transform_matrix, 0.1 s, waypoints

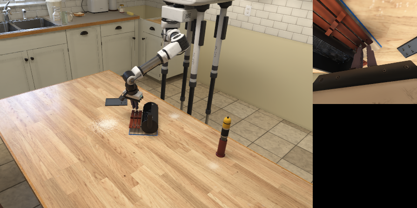R 716 206 72, -24 -8 -97, 34 -94 0, 11. Base. Camera 1571 1298 891, -60 -63 -50, -74 67 4
matrix: 0.911 0.337 -0.240 0.716 0.327 -0.942 -0.081 0.206 -0.253 -0.005 -0.967 0.072; gripper: 0.011
base: 0.000 0.000 0.000

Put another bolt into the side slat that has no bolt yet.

matrix: 0.912 0.376 -0.163 0.711 0.370 -0.927 -0.063 0.192 -0.175 -0.003 -0.985 0.074
